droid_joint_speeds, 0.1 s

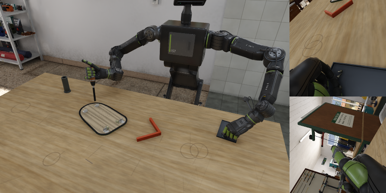R joints 5 59 -26 114 124 73 29, 500 -443 248, 90 2 43, 5 -100 -7, 0, tips 66 95 80, 22 32 66, 6 29 59, -11 26 58, -29 44 73. L joints 88 66 -121 76 -35 45 106, 459 372 -3, -12 -9 -99, -58 81 0, 0, tips 18 -40 105, 19 -54 106, 7 -45 62, -10 -42 56, -22 -41 51. Torso joints 362. Base. Camera 1330 255 728, -78 -32 -54, -38 93 0

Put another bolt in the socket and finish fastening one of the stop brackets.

[0.00, 0.00, 0.00, 0.00, 0.00, 0.00, 0.01, 1.00, 0.000, 0.000, 0.000, 0.000, 0.000, 0.000, 0.000, 0.000, 0.000, 0.000, 0.000, 0.000, 0.000, 0.000, 0.000, 0.24, 0.05, -0.19, 0.12, 0.00, 0.00, 0.07, 1.00, 0.000, 0.010, 0.006, 0.000, 0.000, 0.000, 0.000, 0.003, 0.009, 0.000, 0.004, 0.010, 0.000, 0.000, 0.000, 0.000, 0.000, 0.000, 0.00]
